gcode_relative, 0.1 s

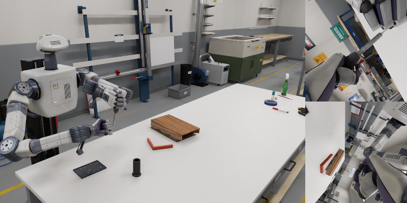R 561 -41 206, 58 78 -23, -80 60 0, 0, tips 18 41 105, 19 53 107, 7 43 70, -10 41 63, -21 40 57. L 608 29 347, 62 75 -24, -74 66 16, 0, tips 35 -64 103, 20 -38 67, 6 -36 68, -9 -30 66, -21 -29 65. Base. Camera 1391 -1005 815, -50 80 -33, 85 53 3

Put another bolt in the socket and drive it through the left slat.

T1 G91 G1 X-6.0 Y-7.3 Z-5.3 A-0.6 B0.3 C0.0 S0.0
T2 G91 G1 X4.5 Y13.2 Z-1.8 A0.0 B0.0 C0.5 S0.0
